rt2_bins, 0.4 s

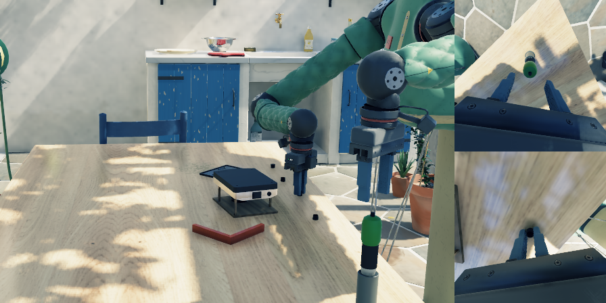R 475 138 17, 0 0 -100, -74 -68 0, 15. L 535 906 253, 0 0 -100, 77 63 0, 60. Camera 951 1983 593, -13 -96 -24, -99 13 2

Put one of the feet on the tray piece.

0 128 129 130 128 128 128 228 128 128 128 128 128 128 117
